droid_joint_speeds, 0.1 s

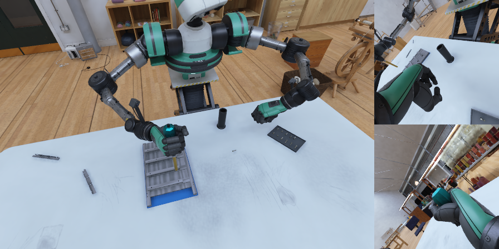R joints 58 62 -56 97 22 17 134, 617 -153 300, 17 98 6, 97 -18 19, 0, tips 36 64 103, 20 36 71, 5 34 72, -9 29 69, -20 28 68. L joints 82 58 -76 92 120 -83 -82, 465 199 120, -2 -5 -100, 38 92 -5, 0, tips 17 -36 106, 18 -57 108, 6 -44 74, -10 -40 66, -21 -39 59. Torso joints 210. Base. Camera 956 -221 694, -70 12 -71, 21 98 -5

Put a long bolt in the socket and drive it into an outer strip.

[0.00, 0.00, 0.00, 0.00, 0.00, 0.00, 0.00, 1.00, 0.000, 0.000, 0.000, 0.000, 0.000, 0.000, 0.000, 0.000, 0.000, 0.000, 0.000, 0.000, 0.000, 0.000, 0.000, -0.01, -0.63, -0.06, -0.53, -0.11, -0.35, -0.55, 1.00, 0.000, 0.000, 0.000, 0.000, 0.000, 0.000, 0.000, 0.000, 0.000, 0.000, 0.000, 0.000, 0.000, 0.000, 0.000, 0.000, 0.000, 0.000, 0.00]
